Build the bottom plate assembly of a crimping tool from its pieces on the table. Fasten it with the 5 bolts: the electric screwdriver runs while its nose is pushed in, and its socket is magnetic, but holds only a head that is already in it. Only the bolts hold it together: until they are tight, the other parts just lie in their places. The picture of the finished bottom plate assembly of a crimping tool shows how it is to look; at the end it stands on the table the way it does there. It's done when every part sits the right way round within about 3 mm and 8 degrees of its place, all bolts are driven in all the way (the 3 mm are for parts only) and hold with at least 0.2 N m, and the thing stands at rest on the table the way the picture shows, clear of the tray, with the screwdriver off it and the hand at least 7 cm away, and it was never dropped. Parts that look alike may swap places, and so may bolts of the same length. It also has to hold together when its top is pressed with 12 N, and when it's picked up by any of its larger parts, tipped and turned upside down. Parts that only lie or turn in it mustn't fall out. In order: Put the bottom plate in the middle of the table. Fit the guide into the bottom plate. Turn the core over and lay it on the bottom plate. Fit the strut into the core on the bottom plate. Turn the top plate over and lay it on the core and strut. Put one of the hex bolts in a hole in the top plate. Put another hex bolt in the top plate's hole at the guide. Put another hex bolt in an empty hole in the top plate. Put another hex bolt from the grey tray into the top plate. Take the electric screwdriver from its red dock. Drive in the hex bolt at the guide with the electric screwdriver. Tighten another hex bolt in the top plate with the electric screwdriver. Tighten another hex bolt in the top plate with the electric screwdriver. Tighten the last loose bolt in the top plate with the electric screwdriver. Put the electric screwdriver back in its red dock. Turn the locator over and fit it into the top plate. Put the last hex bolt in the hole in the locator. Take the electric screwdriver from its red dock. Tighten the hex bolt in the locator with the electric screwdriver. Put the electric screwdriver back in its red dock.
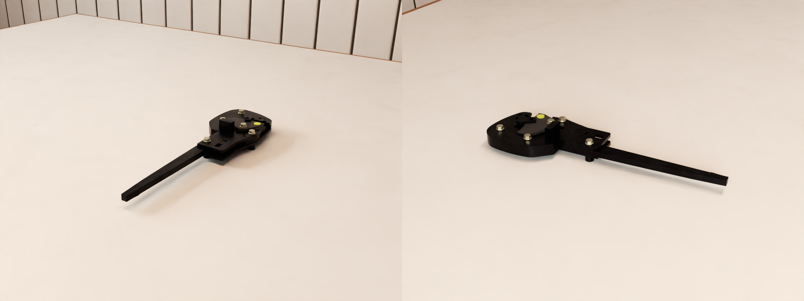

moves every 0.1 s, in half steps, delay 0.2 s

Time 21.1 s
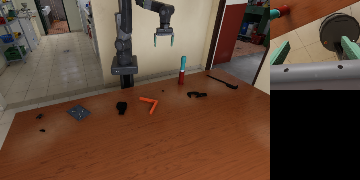C533 R550601549499600500400499497110e489513611

R498498501
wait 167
B502497502
B507491505
B514484509
R495500497 B520477513
B525471517
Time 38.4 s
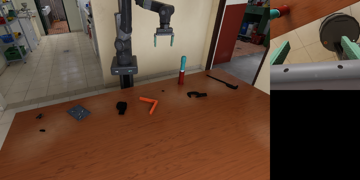C533 R550601549499600500400499497110e487513610

B530465520
B534460523
B537456525
B540453527
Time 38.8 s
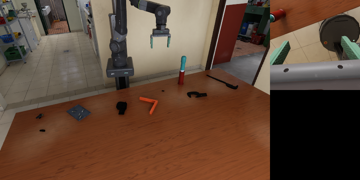C533 R542601542499600500400499492110e477513600

B543451529
B544449530
B544449530
B544450529
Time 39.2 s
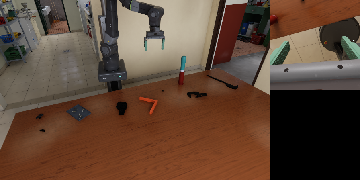C533 R530601530499600500401499483110e460513583

B542452528
B539455526
B536458524
B532463522
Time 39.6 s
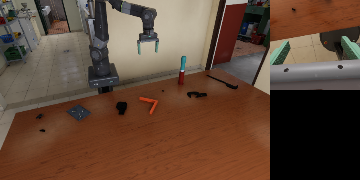C533 R518601515499600500403499475110e444513562

B527468519
B521474515
B516481511
B510488507
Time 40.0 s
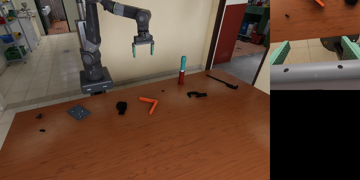C533 R510601504499600500405499468110e433513545

B504495503
hold
hold
hold
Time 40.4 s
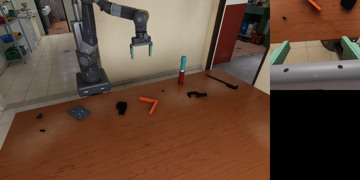C533 R508601500499600500406499466110e430513540

hold
hold
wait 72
R490496501
R480494502500498500500
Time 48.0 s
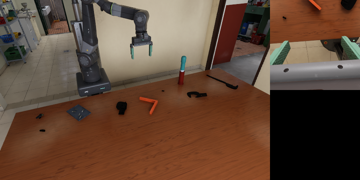C533 R508601500499600500406499466110e430513540

R463488502500496500500
R445484505500494500500
R427480508500494500500
R419476508500492500500
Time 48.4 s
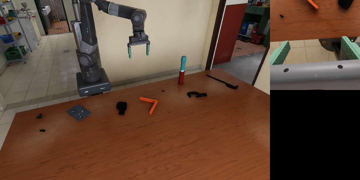C533 R502600500499600500407499464110e426512541

R425478507500492500500
R437482505500494500500
R457486502500496500500
R473490501
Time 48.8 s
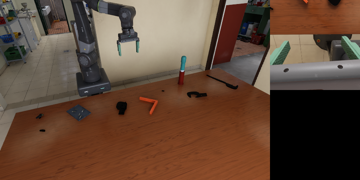C533 R486595502500600500409500459110e410510545

R486496502
hold
hold
hold
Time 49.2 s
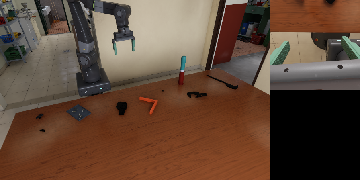C533 R481593503500600500409500457110e404510547

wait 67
R499502498
R498510494
R494524487500504500500
R492542479500510500500
R491558469500512500496
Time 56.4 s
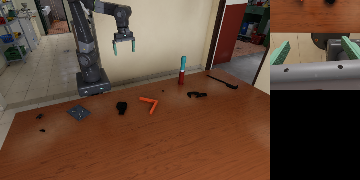C533 R481595502500600500409500458110e404510547

R489572462500514500500
R487582460500516500493
R485586461500518500500
R485586461500518500497
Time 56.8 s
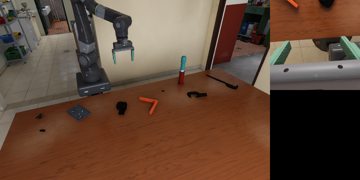C533 R479609495499600500406500467103e411510544

R487584462500516500500
R489582462498516501497
R487584462498518501500
R487584462499518498500
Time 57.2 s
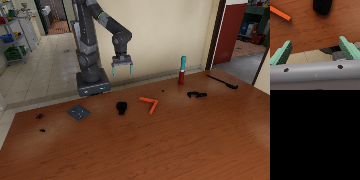C533 R476626487499600501402500478100e423511537

R487584462499516498500
R489584460498516501497
R491586459498518501500
R489582462500516500500
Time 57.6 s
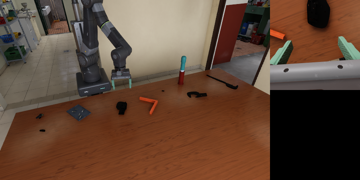C533 R473648477499600501400500493094e437517525

R489570468499514498500
R490554474498512499500
R495536483498508501500
R497520490500504500500
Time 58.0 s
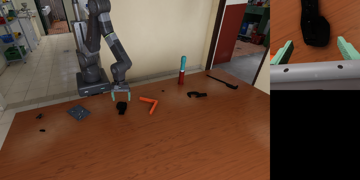C533 R471665469500600501400500505094e449526510

hold
R496500501
hold
hold
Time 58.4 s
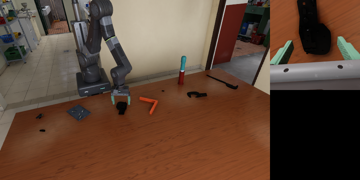C533 R471670467500600501400499508094e452529505

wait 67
R500500500
R500504500
R498508501
R496510501
R498510501498502501500
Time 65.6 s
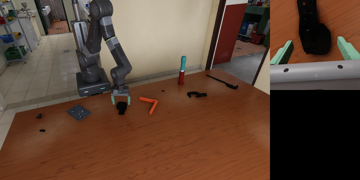C533 R471670467499600501400499508094e452530505

R498508499
R498508501
R498508501
R498510501
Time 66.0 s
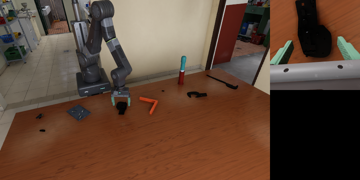C533 R471672467499600500400499509094e454531504

R498510501
R498508501
R498506501
R498504501
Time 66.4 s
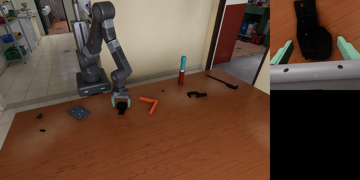C533 R471675467499600500400499509094e455533503

R497504503
R497504503
R499504502
hold
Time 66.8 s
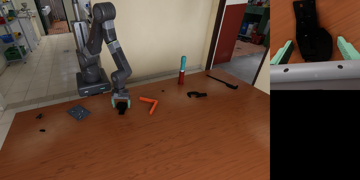C533 R471676467499600500400499509094e456533502

R500502500
R498502501
R499502502
R498498501
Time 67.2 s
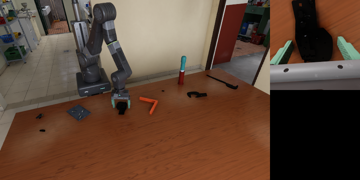C533 R471677467499600500400499509094e457534501

hold
hold
hold
hold
hold
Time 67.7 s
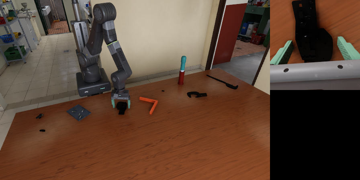C533 R471677467499600500400499509094e457534501

R499498502
R499494502
R499492502499500498460
R498496501499500498460
R498498501500500500460
hold
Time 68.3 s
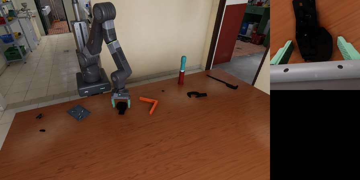C533 R471676467500600500400500509094e456533502

R501498502500500500460
R498498501500500500460
R498498501500500500490
R498498501500500500490
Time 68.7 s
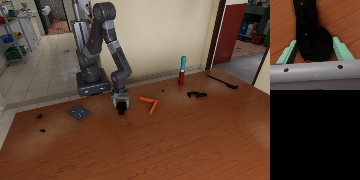C533 R471676467499600500400499509073e456533502

R500498500500500500490
hold
hold
hold
hold
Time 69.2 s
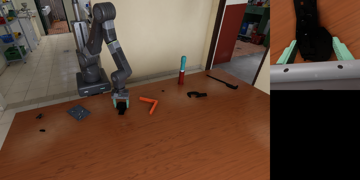C533 R471676467499600500400499509073e456533502

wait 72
R498494501
R496484501
R500472500500496500500
R507462494500486500500
R511466488500474500500
R515476485499468498500
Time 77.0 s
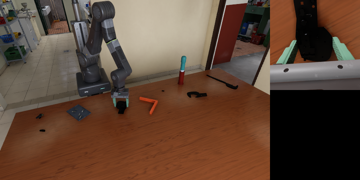C533 R471673467499600500400499507073e454532503

R518484482499466498500
R518486482498464501500
R516486483498464501500
R516486483500464500500
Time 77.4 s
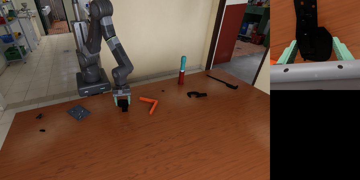C533 R475668463500600500401500485073e452530505

R516488483500466500500
R518490482500466500500
R518490482500464500500
R518490482499464498500
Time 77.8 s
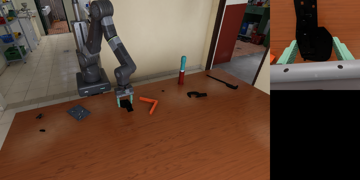C533 R479666459500600500409500458073e453530504

R516492483499464498500
R515496481500466500500
R517498481500466500500
R517498481498464501500
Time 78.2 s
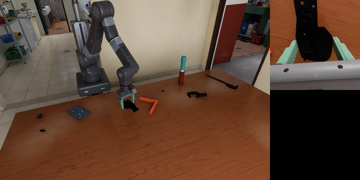C533 R483664455500600500424500434073e454532503

R516496483498464499500
R518496484499464498500
R518496482500466500500
R515498481500466500500
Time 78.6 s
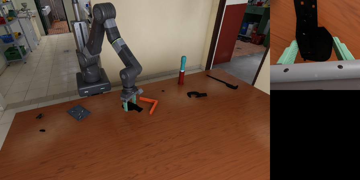C533 R487665451500600500445500416073e456534501

R514498484500464500500
R516496483500464500500
R518496482500464500500
R516496483499466498500
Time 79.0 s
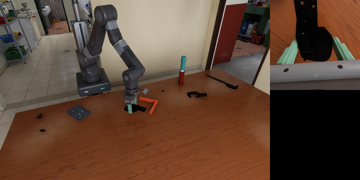C533 R491665447500600501470501405073e458537499

R518496482499466498500
R517498481500464500500
R517498481500464500500
R518496482499466498500
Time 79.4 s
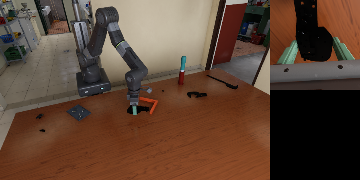C533 R496665443500600501497501400073e460539497

R517496485499466498500
R516496483500464500500
R516496483498464501500
R516496483500464500500
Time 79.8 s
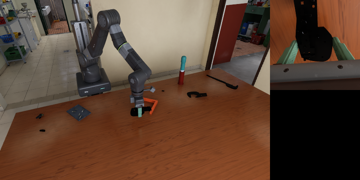C533 R500665439500600501525501403073e463542495

R516496483499464498500
R515496481499466498500
R516496483500466500500
R516498483500464500500
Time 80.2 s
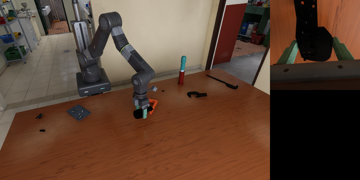C533 R504665435500600501551501414073e465545493

R516498483499464498500
R516496483499466498500
R516496483500466500500
R518496482500464500500
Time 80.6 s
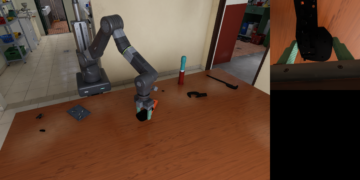C533 R508665431500600501573501431073e467548490

R518496484499464498500
R517498485500466500500
R516498483500466500500
R516500483499464498500
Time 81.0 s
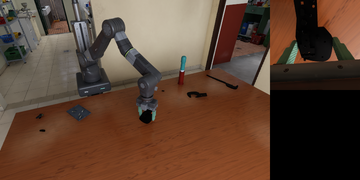C533 R512665427500600502589501454073e469552488

R516502483499464498500
R516502483498464501500
R516504483500464500500
R516504483500466500500
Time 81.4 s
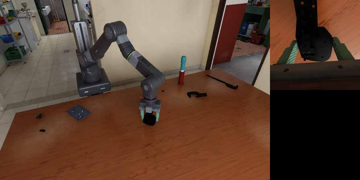C533 R516666424500600502597501476073e471556486

R515504481499466498500
R518506482499464498500
R516508483500464500500
R514510484500466500500
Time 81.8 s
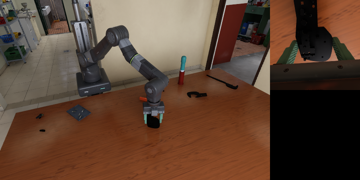C533 R520667419499600502600500507073e473562484

R513514486500472500500
R508522492499482498500
R503526497499490498500
R499518498
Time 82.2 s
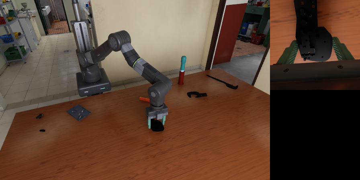C533 R523670415499600502595500530073e476569481

R498510499
R498508501
R498504501
hold
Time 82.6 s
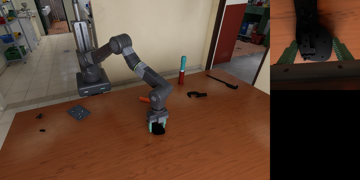C533 R524676414500600501593500536073e477572480

R498502501501500502521
hold
hold
hold
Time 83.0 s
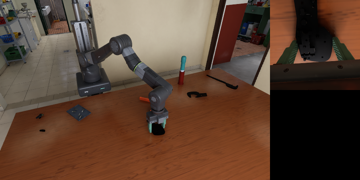C533 R524676414499600502593500536073e477573480

hold
hold
hold
hold
hold
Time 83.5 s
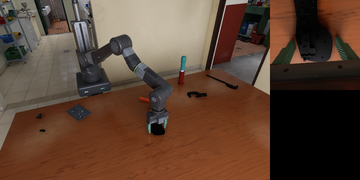C533 R524677414499600502593500536093e477573480

hold
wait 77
R496490501
R497478503
R482468503500506500500
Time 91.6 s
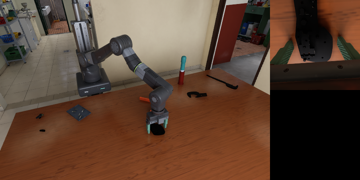C533 R524677414499600502593500536094e478573480

R461464503500516500503
R438468503500524500500
R422476503500532500496
R412484504500536500500
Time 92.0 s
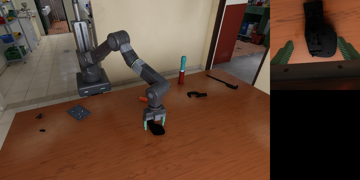C533 R519670414499600502596500528094e474567480

R410488505500536500494
R410490505500536500500
R411492502500534500500
R414494504501534502500
